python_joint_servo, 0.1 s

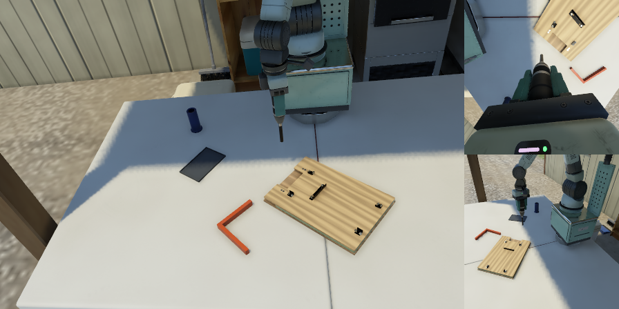R joints -7 14 -23 133 9 35 57, 321 -111 1016, -1 0 -100, 98 18 -1, 36. Camera 1205 -51 1654, -72 -19 -67, -10 98 -16
arm.servo_j([-0.126, 0.253, -0.409, 2.315, 0.160, 0.606, 0.987])
arm.gripper.move(0.036)

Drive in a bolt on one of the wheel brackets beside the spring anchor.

arm.servo_j([-0.201, 0.317, -0.364, 2.283, 0.198, 0.572, 1.077])
arm.gripper.move(0.000)
